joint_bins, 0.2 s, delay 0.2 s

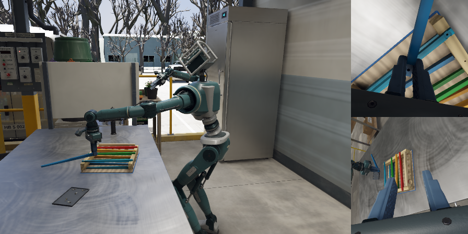R joints 110 54 -86 112 -67 46 42, 471 -68 1165, 36 77 -53, 44 -64 -63, 38. L joints 76 75 -81 49 -89 85 37, 400 673 874, -1 -1 -100, 90 -44 -1, 11. Torso joints 358. Base. Camera -563 1678 1387, 42 -88 -22, -90 -43 1

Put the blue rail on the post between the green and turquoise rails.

128 127 128 128 128 128 128 88 128 127 128 127 128 128 127 1 128 124 147 143
